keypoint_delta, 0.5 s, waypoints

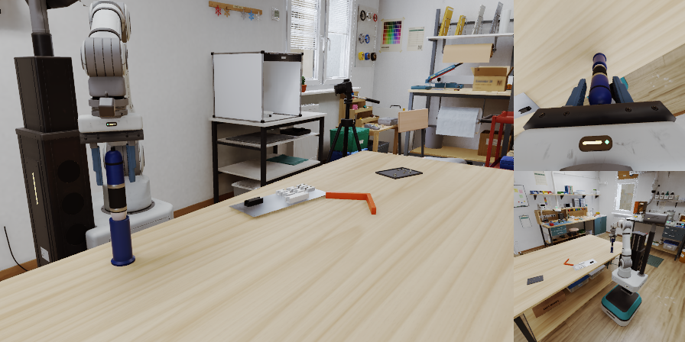R -275 207 745, 0 100 0, -92 0 -39, 48. Base. Camera 1147, 0 25 97, 100 0 0

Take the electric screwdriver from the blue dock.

R500512499 B500500500
